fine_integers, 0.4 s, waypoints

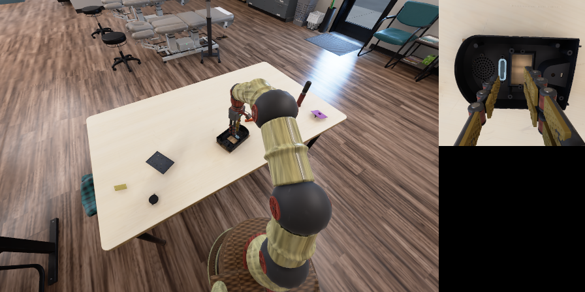R 704 -6 89, -2 -1 -100, -66 75 0, 38. Base. Camera 53 181 846, 58 -8 -81, -13 -99 0
70443,-611,8871,11084,-29131,64,3793,0,0,0

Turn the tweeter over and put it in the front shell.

66140,6768,10376,15317,-25968,-798,4795,0,-1,-1
